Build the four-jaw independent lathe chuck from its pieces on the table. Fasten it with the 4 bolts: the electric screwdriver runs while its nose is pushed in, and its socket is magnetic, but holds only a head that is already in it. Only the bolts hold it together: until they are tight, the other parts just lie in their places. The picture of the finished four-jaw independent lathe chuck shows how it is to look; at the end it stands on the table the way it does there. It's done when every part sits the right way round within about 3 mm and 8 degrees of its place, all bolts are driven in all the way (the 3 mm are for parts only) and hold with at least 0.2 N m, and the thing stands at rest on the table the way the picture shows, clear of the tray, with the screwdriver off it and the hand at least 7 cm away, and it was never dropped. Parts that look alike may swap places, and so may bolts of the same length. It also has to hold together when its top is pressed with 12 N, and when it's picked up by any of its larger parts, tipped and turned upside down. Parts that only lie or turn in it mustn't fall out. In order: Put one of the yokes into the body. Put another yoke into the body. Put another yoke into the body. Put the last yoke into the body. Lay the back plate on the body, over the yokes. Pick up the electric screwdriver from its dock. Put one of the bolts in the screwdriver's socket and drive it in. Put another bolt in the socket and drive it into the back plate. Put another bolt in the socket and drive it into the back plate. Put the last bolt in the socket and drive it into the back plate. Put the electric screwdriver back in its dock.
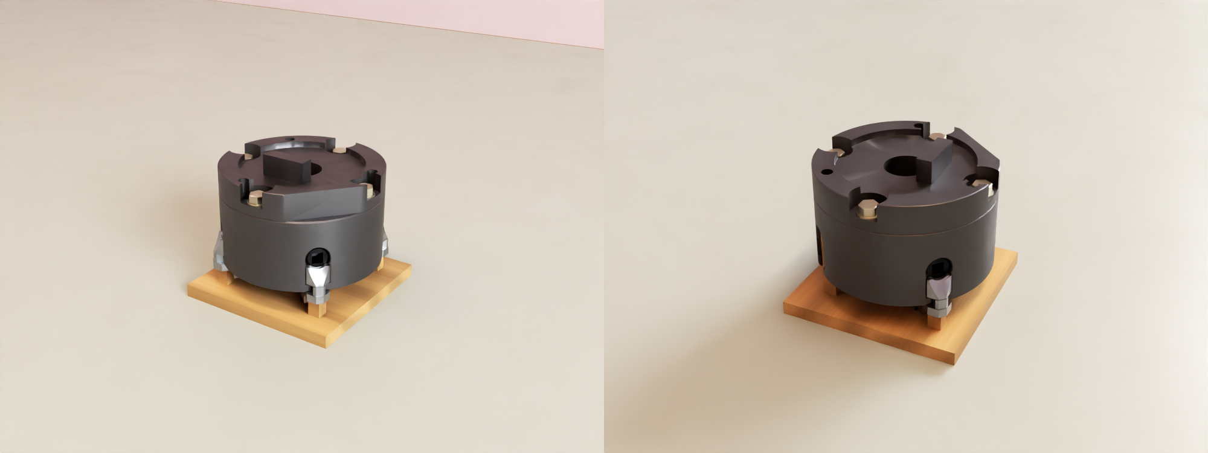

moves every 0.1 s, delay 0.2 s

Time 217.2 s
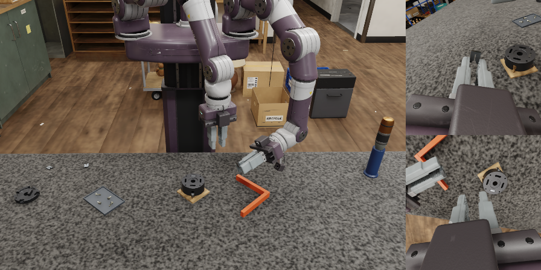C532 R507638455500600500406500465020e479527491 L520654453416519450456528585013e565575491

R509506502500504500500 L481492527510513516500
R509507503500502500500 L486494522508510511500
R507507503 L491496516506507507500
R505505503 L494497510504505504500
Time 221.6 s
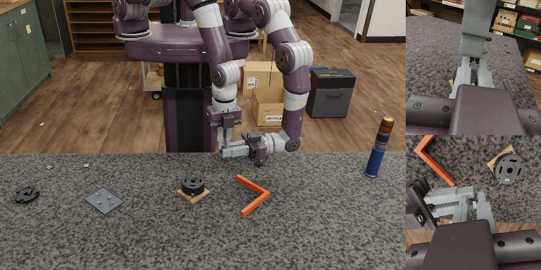C532 R510645466500600500404500473015e485530495 L510651467404500473473500596013e562583491

R499500502500500500485
hold
R499499501
hold
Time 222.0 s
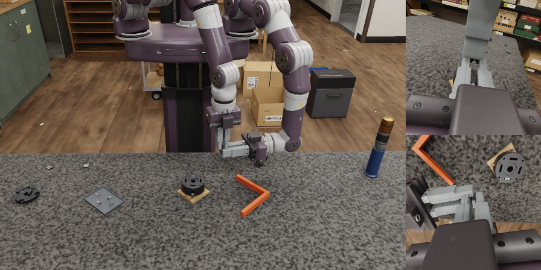C532 R510646467500600500404500473004e485530495 L510651467404500473473500596013e562583491

hold
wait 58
L499499501500500500514
L499499501500500500513
hold
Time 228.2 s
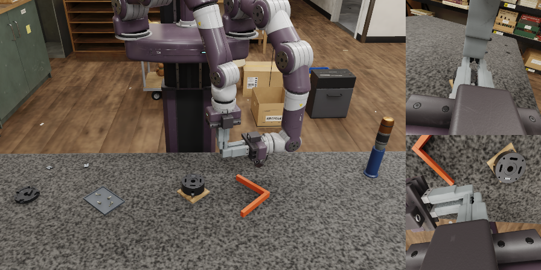C532 R510646467500600500404500473004e485530495 L510651467404500472472500596015e562583491

R498499501 L502499501
L505499502
R496499500500501500500 L509499500499498499500
R495500499500503500500 L513499496499495499500
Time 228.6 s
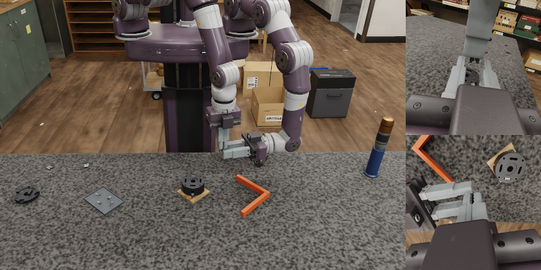C532 R510646467500600501404500473004e485530495 L511651467404500472472500596026e563583492

R493501498500508499500 L516500490500492498500
R490502497501513499500 L518500484501489496510
R488503495502518499500 L519500480503486493500
R486504495503524499500 L518502477505484491500
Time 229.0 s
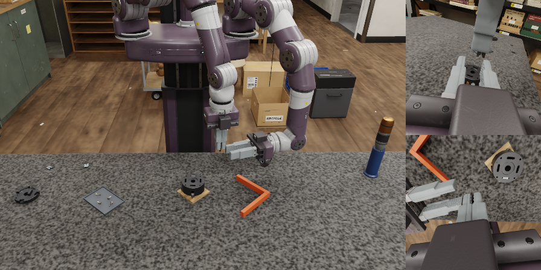C532 R508647466500600501402501481004e483530493 L517651464407502464464501593028e567581494

R485506494503529499500 L516502476508483490500
R485507494504534500500 L514502477510482488500
R484507494505536500500 L513503481513482486500
R484507493505537500500 L513503485515483486500
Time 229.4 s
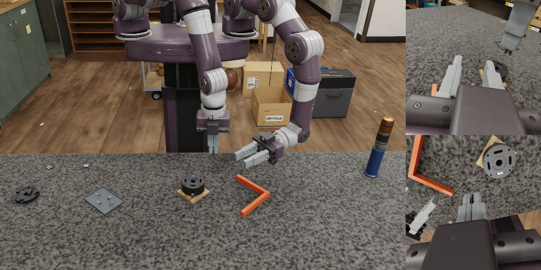C532 R502649463503600505402501521004e478533489 L525652454420519443442499582036e568571492

R484507493505537501500 L513503492516483486500
R484508493505537501500 L515504498517483485500
R485507493506536502500 L517504504518484485500
R485508494506536502500 L517503510519485486500
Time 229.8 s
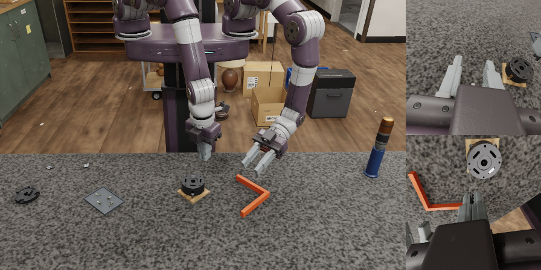C532 R496653459506599511429496570004e473537484 L532654448443548433422496563036e563556489

R486508494506533503500 L516503517521485486500
R487510494505529503500 L515503523522485487500
R489512495504524502500 L513502529523485488500
R491515497503518501500 L510502534524484489500
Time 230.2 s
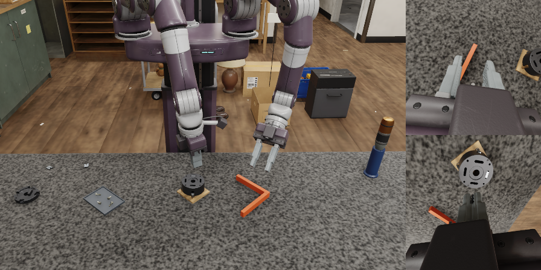C532 R490657456509598517474486595004e467542480 L540656454471576442409498542036e556542488

R494515498502512501500 L505501539524484491500
R496515499501507501500 L501500542524485493500
R498514500500503500500 L494500540523486496500
R499512501 L488500535520488500500
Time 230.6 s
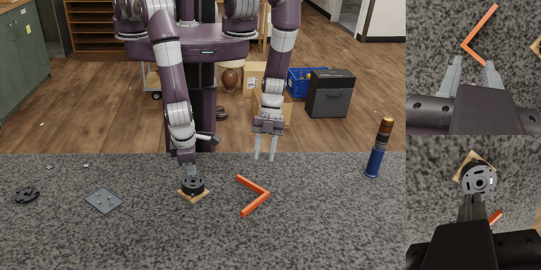C532 R487664454512597519499481598004e465550478 L544657469494595469402500519036e546532487

R499508500 L487500528516490501500
R499505501 L491500522512492500500
R500502501 L496500515508496499500
L501499508504498498500
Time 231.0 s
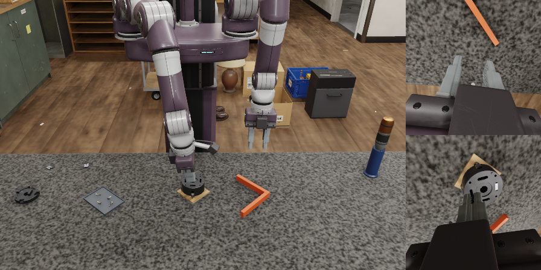C532 R486669454512597519500481598004e465554477 L539657483498600495400498502036e540530486

L501499504
hold
R499499501
hold
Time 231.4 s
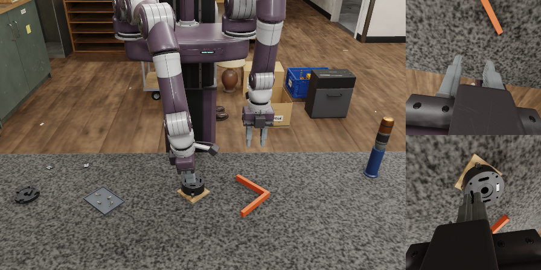C532 R486669454512597519500481598004e465554477 L539657486500600500400500498036e539530487

hold
hold
L500499501
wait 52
R499500501
R499502501500501500500
R499504501
R500504501
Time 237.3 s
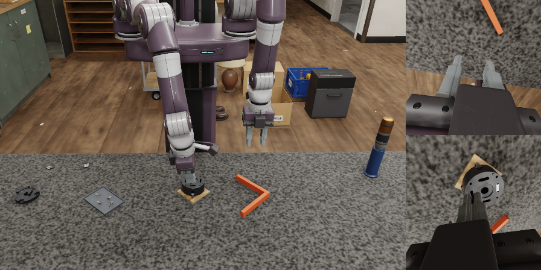C532 R486669454512597519500481598004e465555477 L540657486500600500400500498036e539530487

R500503501
R500502501
R499501501
R498501500
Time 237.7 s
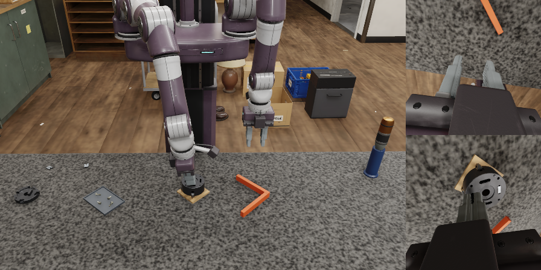C532 R487671454512597519501481598004e465556477 L540657486500600500400500498036e539530487

R498501500498500501500
R499500500495499503500
R499499501493499505500
R499499501492500506500
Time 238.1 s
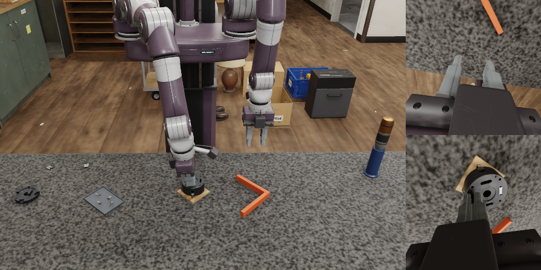C532 R486672454511598517501483599004e466556478 L540657486500600500400500498036e539530487

R499499501491500506500
R499499502491500505500
R499499502494499504500
R500500501500499502500
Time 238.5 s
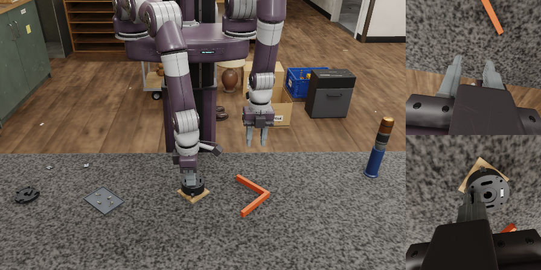C532 R486672454502600504501496600004e471552480 L540657486500600500400500498036e539530487

R500500501501500501500
R499500502496500500500
hold
R499499501502500500500
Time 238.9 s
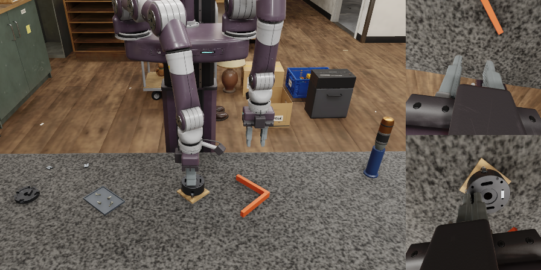C532 R487672454499600501501499600004e472552481 L540657486500600500400500499036e539530487

hold
R499500501498500500500
R499500502496500500500
R500500502499500500500
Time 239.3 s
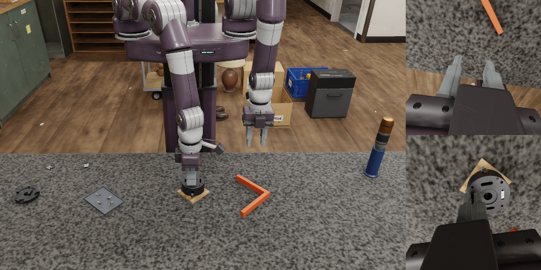C532 R487672454500600501501499600004e472552481 L540657486500600500400500498036e539530487

R500501501502500500500
R499502501
R499503501
R500502501
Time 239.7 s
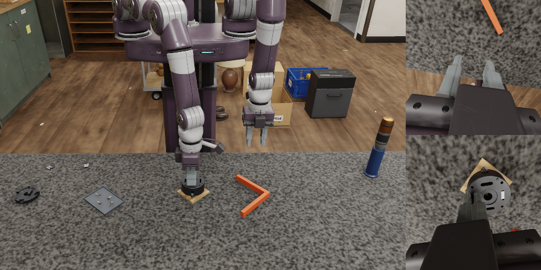C532 R487673455499600500501500600004e472553481 L540657486500600500400500499036e539530487

R500501501
hold
R499500501
hold
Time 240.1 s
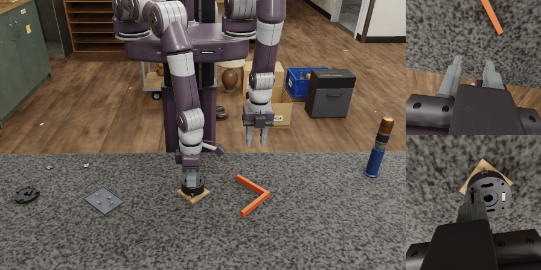C532 R487674455499600500501500600004e473554481 L540657486500600500400500498036e539530487

hold
hold
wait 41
R499499501500500500514
R499499501500500500508
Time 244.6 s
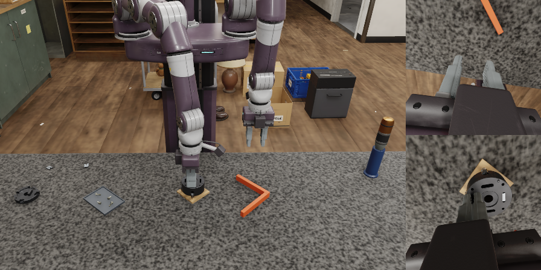C532 R487674455499600500501500600004e472554481 L540657486500600500400500498036e539530487

hold
R500499501
R500498501
R499495501
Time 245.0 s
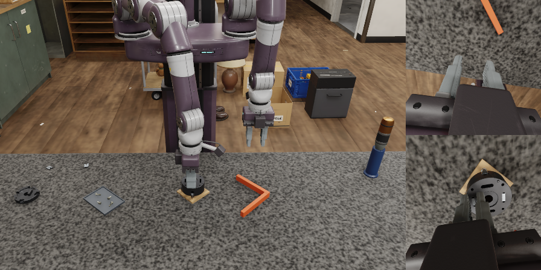C532 R487674455499600500501500600012e473554481 L540657486500600500400500499036e539530487

R499491501
R499487501
R496485502
R491484503500501500500
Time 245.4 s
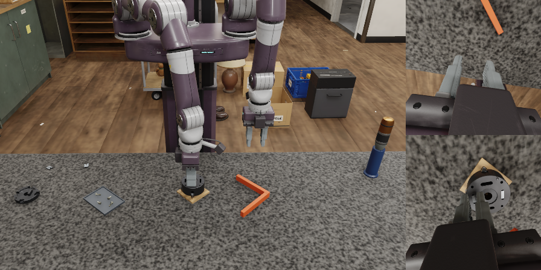C532 R487671455499600500501500600012e472550481 L540657486500600500400500498036e539530487

R484485505501502500524
R478486507501503500500
R470490509500504500500
R463495512500504500500
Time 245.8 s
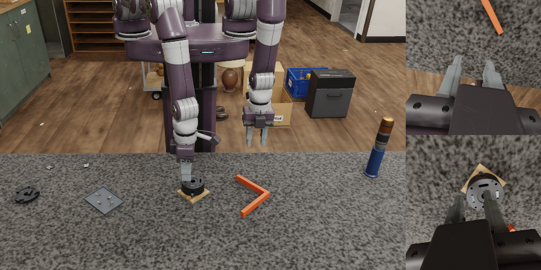C532 R480664456500600500503500600036e469543481 L540657486500600500400500498036e539530487

R457499514500504500500
R453501514500505500500
R452502514500506501500
R451503515501506501500
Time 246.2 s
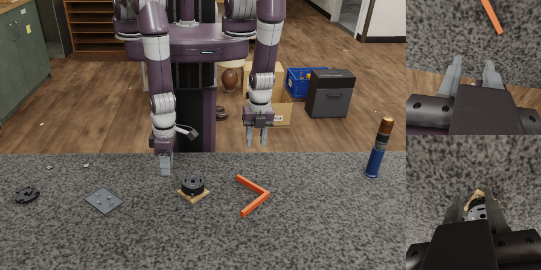C532 R462664461500600500510500599036e457538477 L540657486500600500400500498036e539530487

R452502514501505500500
R452502514500505500500e459502506
R452502514500506500500e458504515
R452502514500506501500 Le499500498
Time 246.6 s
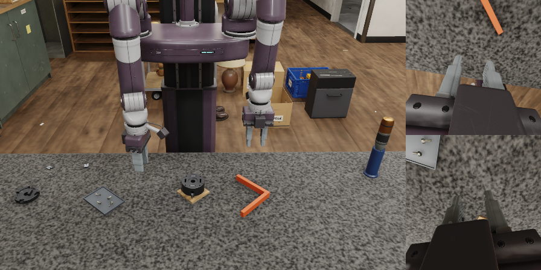C532 R441665468500600500518500598036e440538476 L540657486500600500400500498036e539530487

R452501513500505501500
R452502512501505501500
R452503513501506501500
R452503513500506501500
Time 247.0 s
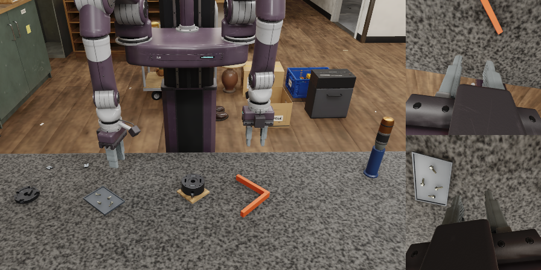C532 R420667474500600500527500596036e422540482 L539657486500600500400500498036e539530487

R451503513500506501500
R451502513500505501500
R451502512500505501500
R451502512500506500500
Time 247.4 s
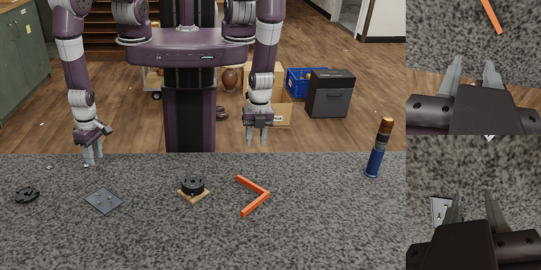C532 R400668480500600500535500594036e403542488 L539657486500600500400500498036e539530487

R454502511501505500500
R460502508501504501500e467504508
R466501506500504501500e472503506
R468502505500503501500e474504506 Le499501501
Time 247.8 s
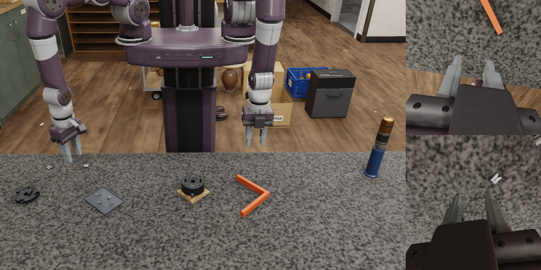C532 R381670486501600501542499591036e386543492 L539657486500600500400500499036e539530486

R469506506500503501500 L501501501500500500500
R470507508500503501500
R471509506499503500500
R476511505499503500500
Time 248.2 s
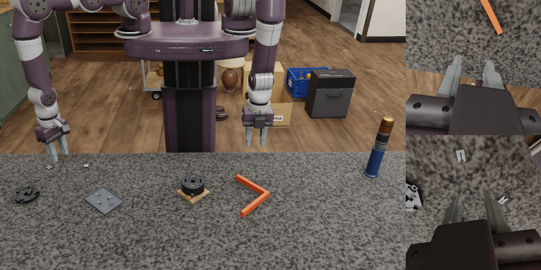C532 R368672489500600501546499589036e376546497 L539657486500600501400500499036e539530486

R484513504
R492513503500501501500
R497511502
R500508501
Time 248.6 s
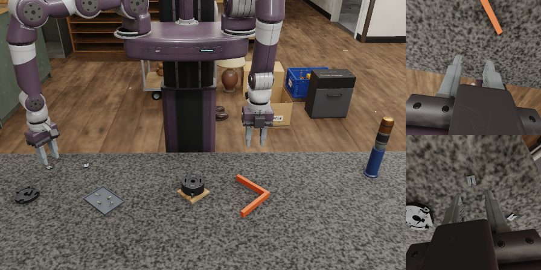C532 R360678491500600500549500587036e372552500 L539657486500600500400500499036e539530486

R501505500
R501502501
R501500501
hold
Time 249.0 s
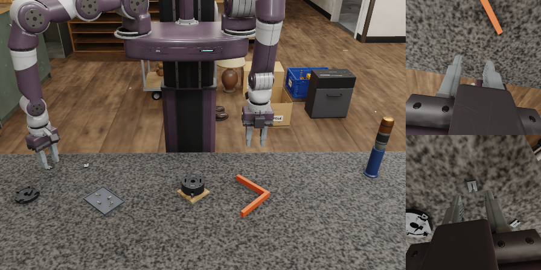C532 R360681491500600500549500587036e372555500 L539657486500600501400500499036e539530486

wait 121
R501500501500500500491
R501502501
R501504500
R501505500
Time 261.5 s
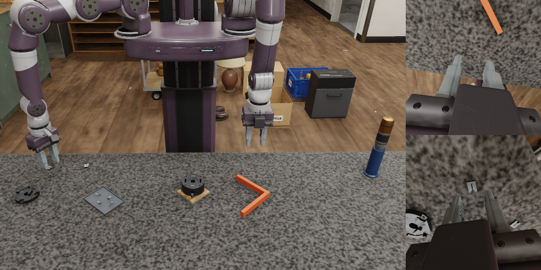C532 R360682491500600501549500587027e372556500 L539657486500600501400500499036e539530486

R502507500
R502508501
R501506501
R501504501
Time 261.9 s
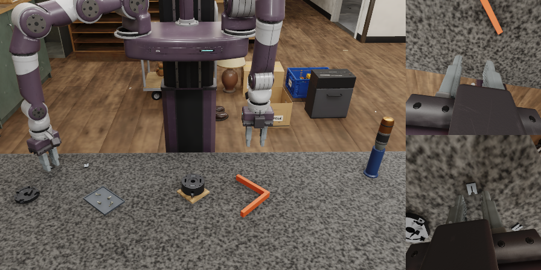C532 R361685490500600501549500587027e372560500 L539657486500600501400500499036e539530486

R501502501
hold
hold
R501499500500500500473
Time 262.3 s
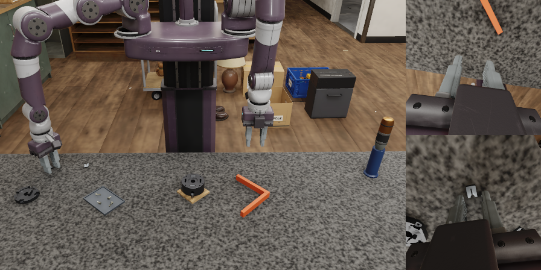C532 R361687491500600501549500587027e373561500 L539657486500600501400500499036e539530486

hold
R500499501
hold
hold
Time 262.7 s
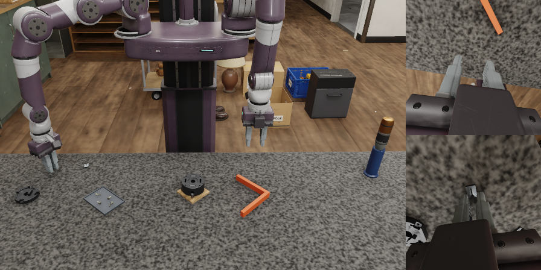C532 R361687491500600501549499587013e373561500 L539657486500600501400500499036e539530486

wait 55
R501497500 L501496501
R501495500 L500493501
R500491500499499500500 L499489500
R500488500499497501500 L498485499500500500484
